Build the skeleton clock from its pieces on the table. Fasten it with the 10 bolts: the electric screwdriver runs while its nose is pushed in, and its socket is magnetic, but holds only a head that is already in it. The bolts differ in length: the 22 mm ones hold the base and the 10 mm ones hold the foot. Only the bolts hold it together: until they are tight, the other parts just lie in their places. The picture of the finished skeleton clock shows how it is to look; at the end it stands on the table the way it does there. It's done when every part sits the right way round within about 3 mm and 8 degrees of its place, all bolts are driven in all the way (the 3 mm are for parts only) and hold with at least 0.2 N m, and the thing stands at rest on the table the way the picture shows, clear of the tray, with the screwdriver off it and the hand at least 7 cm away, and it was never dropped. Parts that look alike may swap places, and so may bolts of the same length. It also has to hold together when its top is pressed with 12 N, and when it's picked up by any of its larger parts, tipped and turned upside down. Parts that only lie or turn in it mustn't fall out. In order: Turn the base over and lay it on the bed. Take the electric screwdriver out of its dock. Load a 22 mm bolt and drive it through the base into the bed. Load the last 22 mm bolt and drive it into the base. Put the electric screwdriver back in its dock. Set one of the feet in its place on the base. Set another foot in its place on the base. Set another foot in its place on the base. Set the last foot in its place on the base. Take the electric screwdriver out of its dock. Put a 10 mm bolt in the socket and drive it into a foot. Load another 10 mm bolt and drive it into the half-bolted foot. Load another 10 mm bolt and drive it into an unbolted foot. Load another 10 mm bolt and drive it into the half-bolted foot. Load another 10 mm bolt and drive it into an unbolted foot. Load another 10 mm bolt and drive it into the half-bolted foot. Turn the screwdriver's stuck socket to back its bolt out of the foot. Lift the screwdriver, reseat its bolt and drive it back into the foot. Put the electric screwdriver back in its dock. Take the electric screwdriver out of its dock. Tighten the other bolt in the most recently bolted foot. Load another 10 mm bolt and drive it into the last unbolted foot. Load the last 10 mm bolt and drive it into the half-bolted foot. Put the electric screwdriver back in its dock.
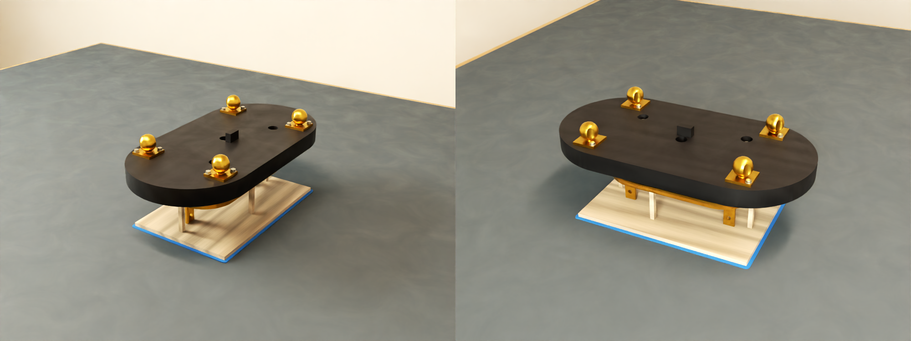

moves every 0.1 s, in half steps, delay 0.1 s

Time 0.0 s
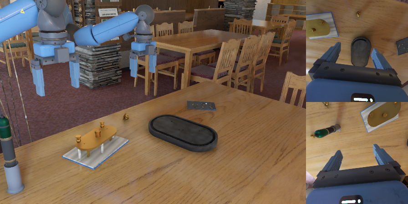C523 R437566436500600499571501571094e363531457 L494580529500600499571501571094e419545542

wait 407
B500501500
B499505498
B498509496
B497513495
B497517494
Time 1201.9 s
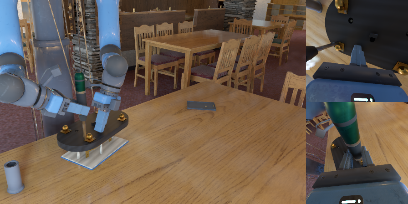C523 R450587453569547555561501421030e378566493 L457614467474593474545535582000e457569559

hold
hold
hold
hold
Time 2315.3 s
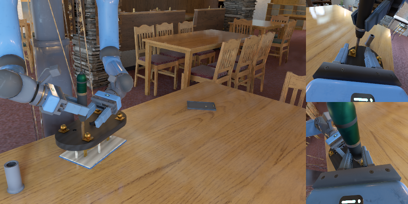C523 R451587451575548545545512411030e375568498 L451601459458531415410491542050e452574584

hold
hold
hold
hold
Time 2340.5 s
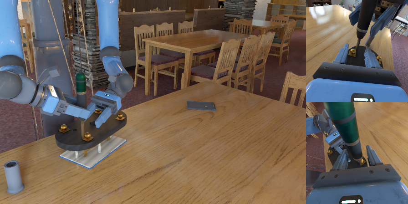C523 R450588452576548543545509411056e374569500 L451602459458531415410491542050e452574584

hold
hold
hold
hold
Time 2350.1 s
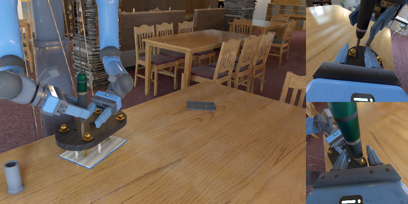C523 R450588452576548543545509411056e374569500 L451602459458531415410491542050e452574584

hold
hold
hold
hold
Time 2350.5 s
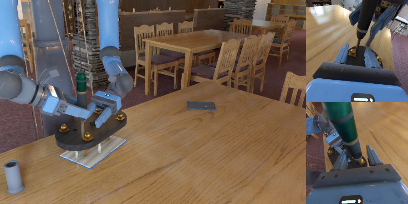C523 R450588452576548543545509411056e374569500 L451602459458531415410491542050e452574584

hold
hold
hold
hold
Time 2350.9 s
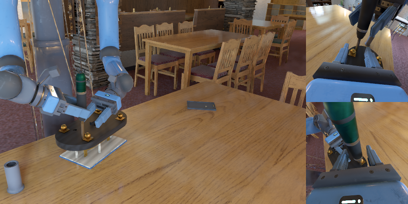C523 R450588452576548543545509411056e374569500 L451602459458531415410491542050e452574584

hold
hold
hold
hold
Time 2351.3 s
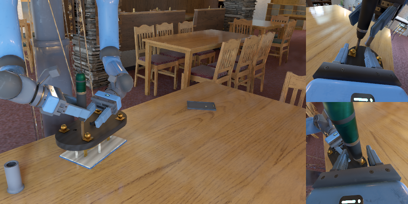C523 R450588452576548543545509411056e374569500 L451602459458531415410491542050e452574584

hold
hold
hold
hold
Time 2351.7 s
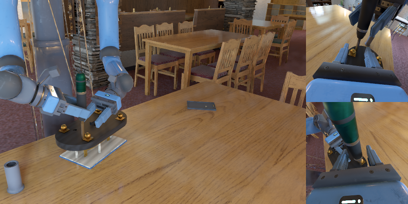C523 R450588452576548543545509411056e374569500 L451602459458531415410491542050e452574584

hold
hold
hold
hold
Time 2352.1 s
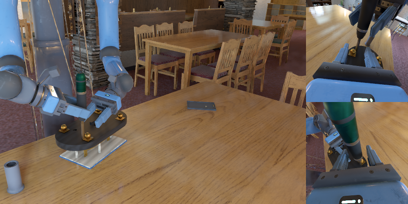C523 R450588452576548543545509411056e374569500 L451602459458531415410491542050e452574584

hold
hold
hold
hold
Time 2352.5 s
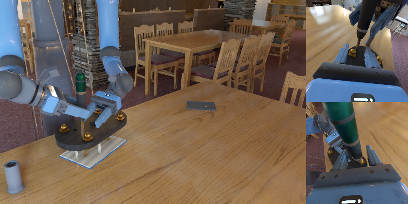C523 R450588452576548543545509411056e374569500 L451602459458531415410491542050e452574584

hold
hold
hold
hold
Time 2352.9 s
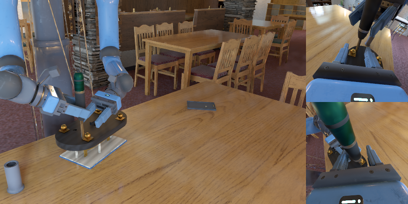C523 R450588452576548543545509411056e374569500 L451602459458531415410491542050e452574584

hold
hold
hold
R498498502
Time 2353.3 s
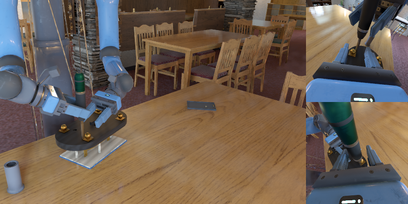C523 R450588452576548543545509411056e374569500 L451602459458531415410491542050e452574584

R498498502498500498500
hold
R498500500
R498500500500500500460
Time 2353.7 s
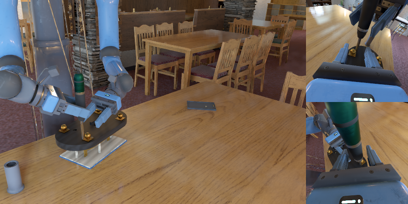C523 R450588453577548543545507411056e374569501 L451602459458531415410491542050e452574584

R498500502500500500460
R500500502500500500460
R500500500500498500460
R500500500500498500464
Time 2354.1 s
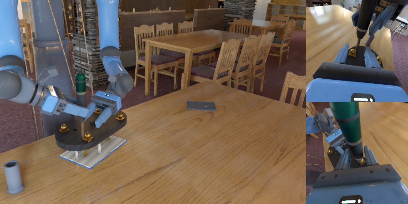C523 R450588453577548543545507411036e374569501 L451602459458531415410491542050e452574584

hold
hold
hold
hold
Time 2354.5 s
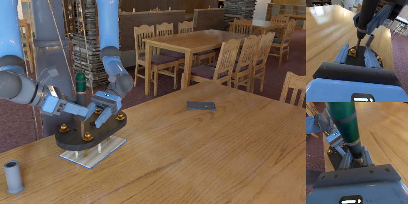C523 R450588453577548543546507411030e374569501 L451602459458531415410491542050e452574584

hold
hold
hold
hold
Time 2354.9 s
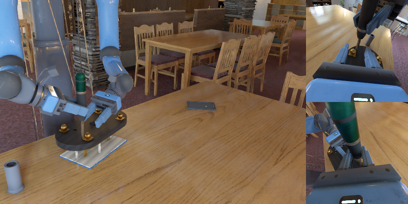C523 R450588453577548543545507411030e374569501 L451602459458531415410491542050e452574584

hold
hold
hold
hold
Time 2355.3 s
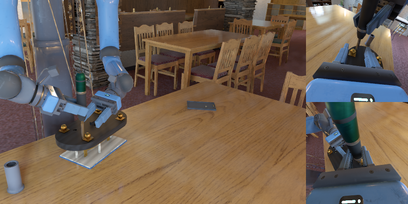C523 R450588453577548543545507411030e374569501 L451602459458531415410491542050e452574584

hold
hold
hold
hold
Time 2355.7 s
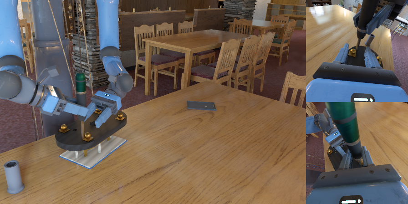C523 R450588453577548543545507411030e374569501 L451602459458531415410491542050e452574584

hold
hold
hold
hold
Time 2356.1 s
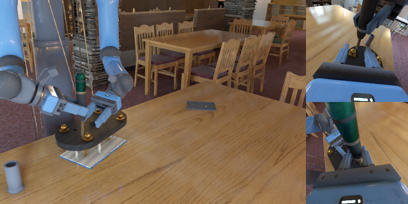C523 R450588453576548543546507411030e374569501 L451602459458531415410491542050e452574584

hold
hold
hold
hold
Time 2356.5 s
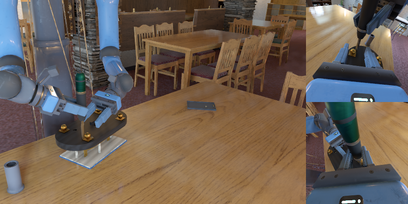C523 R449588453576548543546507411030e374569501 L451602459458531415410491542050e452574584

hold
hold
hold
hold
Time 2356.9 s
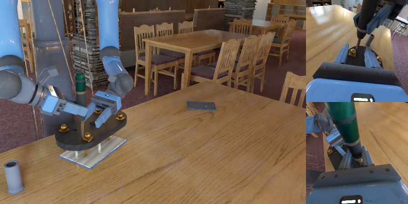C523 R449588453576548543546507411030e374569501 L451602459458531415410491542050e452574584

hold
hold
R500500502
hold
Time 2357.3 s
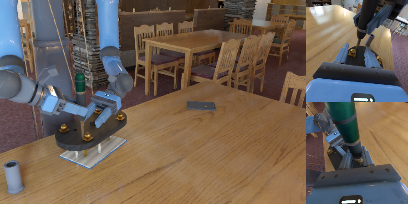C523 R449588453576548543545507411030e374569501 L451602459458531415410491542050e452574584

hold
hold
hold
R502498502502500500500
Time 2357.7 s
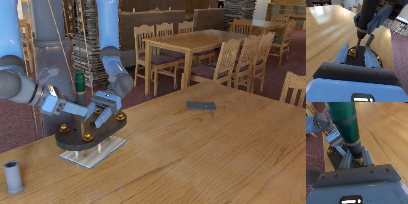C523 R449588453576548543545507411030e374569501 L451602459458531415410491542050e452574584

R502492502
R502486502
R500480502
R498480502
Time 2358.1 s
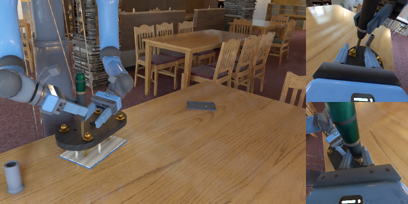C523 R450588453576549542545507411030e374570501 L451602459458531415410491542050e452574584

R497480505499500494500
hold
R500486500502500498500
R502488498504500499500
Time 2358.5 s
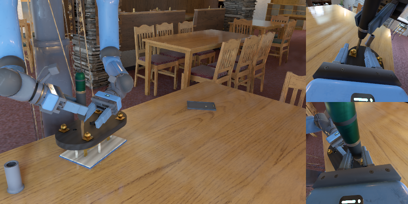C523 R449587453576549542545506411030e374570502 L451602459458531415410491542050e452574584

R500488498504500499500
R500488498504500497500
R496490501499500496500
R494490503
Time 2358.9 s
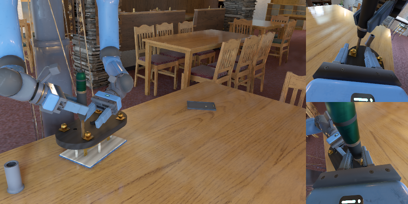C523 R450586452576549543545509411029e374569500 L451602459458531415410491542050e452574584

R497490505497500494500
R496488503
R498490500500500498500
R500492498502500500500
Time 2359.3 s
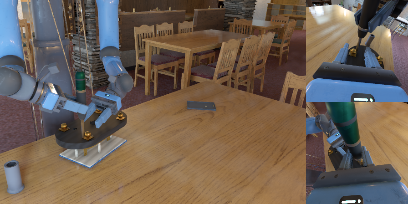C523 R449586453576549543545507411029e374569501 L451602459458531415410491542050e452574584

R499490496504500499500
R500490498
R498488500499502496500
R496488503497502494500
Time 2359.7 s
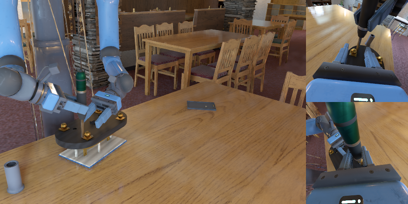C523 R450586452575549544545509411029e374569500 L451602459458531415410491542050e452574584

R497488505495500495500
hold
R498488500502500498500
R500488498
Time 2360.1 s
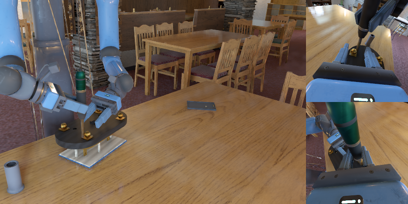C523 R449586453576549543546507411029e374569501 L451602459458531415410491542050e452574584

R500488498504500499500
hold
R498488500499500496500
R496488503497500494500
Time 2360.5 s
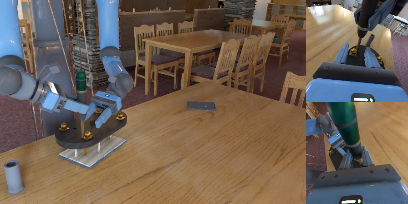C523 R450586453575549544545509411029e374569500 L451602459458531415410491542050e452574584

R496488503497502494500
R496488503
R498490500
R500490498504502499500
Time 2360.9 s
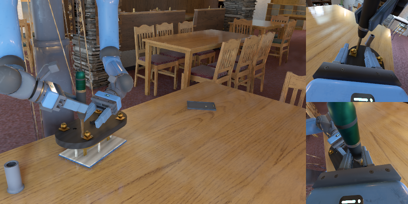C523 R449585453576549543546507411029e374569501 L451602459458531415410491542050e452574584

R501492496
R500490498
R498488500
R496488503497500496500
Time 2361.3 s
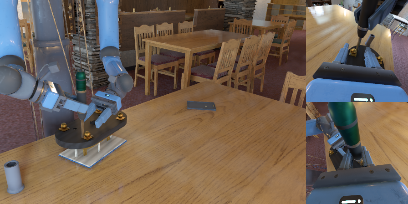C523 R450585453576549543545509411029e374569500 L451602459458531415410491542050e452574584

R497490505497500494500
R496488503
R498488500502500498500
R500488498
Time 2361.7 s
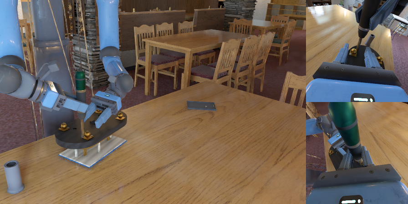C523 R450585453576549543545507411030e374569501 L451602459458531415410491542050e452574584

R499490496504500499500
R500490498
R498490500500500498500
R496490503497502496500
